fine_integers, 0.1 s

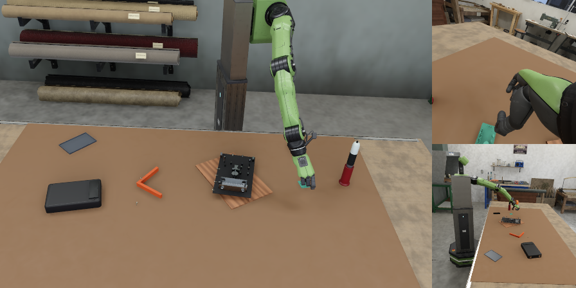R 40 -796 829, 30 6 -95, -7 -99 -8, 30, tips 15 16 108, 16 79 108, 6 44 74, -10 40 66. Base. Camera -646 -1930 1953, 19 78 -60, 98 -20 4
4035,-79617,82887,-30321,1220,-4618,2998,1528,1617,10757,1631,7862,10799,647,4367,7425,-987,4006,6593,0,0,0

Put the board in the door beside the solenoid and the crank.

3850,-77713,84089,-28945,-213,-4474,3012,1522,1599,10761,1619,7833,10809,646,4367,7434,-989,4005,6602,-1,0,4
